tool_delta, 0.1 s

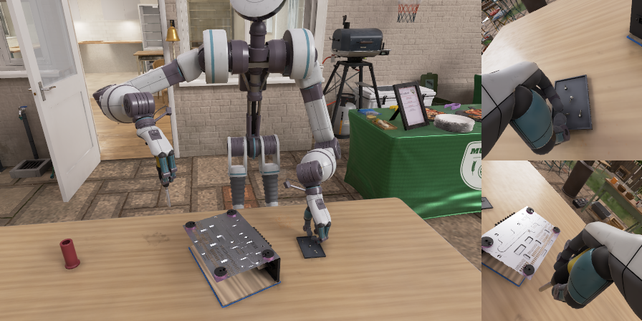R -258 487 941, 0 100 0, 54 0 -84, 25, tips 20 33 153, 34 78 154, 8 80 154. L 264 769 961, -13 99 1, -46 -6 89, 0, tips 24 -45 133, 27 -72 136, 8 -54 93. Base. Camera 782, 0 42 91, 100 1 0

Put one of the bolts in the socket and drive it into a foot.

R500500499500500500485t503532489i497484495m500484493 L508499509500500501500t500500500i500500500m500500500 B500500500
